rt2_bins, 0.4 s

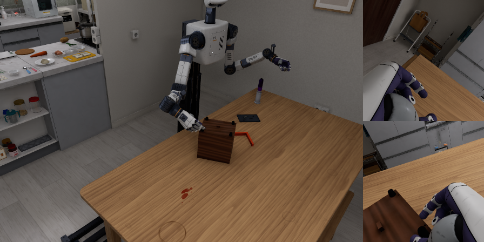R 506 -595 216, 35 71 -61, 90 -43 1, 16, tips 15 26 124, 15 68 125, 6 44 74, -10 40 66, -21 39 59. L 498 381 270, 60 -72 -34, -77 -64 0, 15, tips 15 -26 124, 15 -68 125, 6 -44 74, -10 -40 66, -21 -39 59. Base. Camera 1317 -1639 1065, -57 62 -53, 73 69 2

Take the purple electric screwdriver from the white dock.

0 128 127 141 128 128 128 214 128 128 128 128 128 128 128 128 128 128 128 128 128 128 128 128 128 128 128 128 128 215 128 128 128 128 128 128 128 128 128 128 128 128 128 128 128 128 128 128
